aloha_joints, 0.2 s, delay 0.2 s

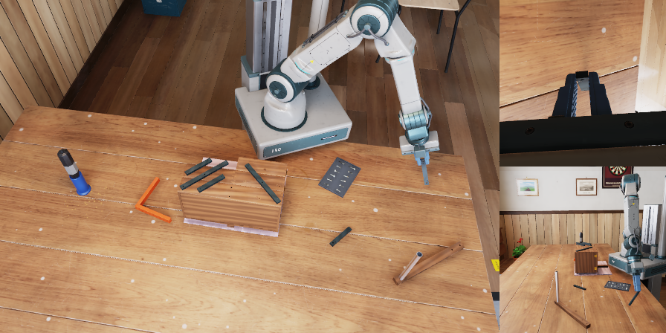R joints -38 29 9 125 -114 -6 8, 375 378 868, 16 40 -90, 41 80 43, 13. Torso joints 503. Base. Camera 996 -430 1937, -57 19 -80, 30 95 0
[-0.663, 0.506, 0.159, 2.189, -1.998, -0.106, 0.133, 0.12, 0.503, 0.000, 0.000, 0.000]

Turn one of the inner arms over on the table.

[-0.504, 0.555, 0.160, 2.147, -1.941, -0.518, 0.251, 0.09, 0.502, 0.000, 0.000, 0.000]
